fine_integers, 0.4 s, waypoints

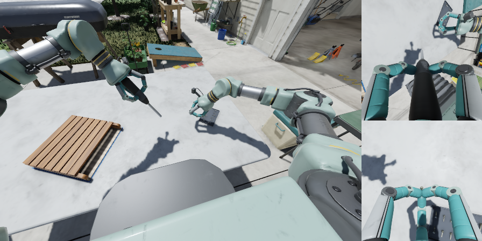R 544 -208 839, 20 55 -81, 45 -79 -42, 0, tips 0 -8 132, 7 4 132, -7 4 132. L 529 42 1035, -18 -48 -86, 22 -87 44, 27, tips 0 23 132, 17 -10 133, -19 -11 132. Base. Head -15 50. Camera 101 -21 1357, 61 -16 -77, -26 -97 0
54424,-20773,83875,-25242,-5336,-4403,0,0,-785,13226,712,390,13228,-676,412,13228,52904,4185,103518,26262,2317,-3190,2720,0,2320,13237,1670,-976,13250,-1940,-1093,13235,0,0,0,-2615,8806

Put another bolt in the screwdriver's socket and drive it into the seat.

52082,-11319,85615,-20610,-6101,-7712,10,0,-524,13084,207,102,12927,-296,127,12906,52895,4185,103613,26262,2315,-3190,1299,0,723,12148,-136,214,11840,-37,209,11731,2,-8,-3,-2596,8806
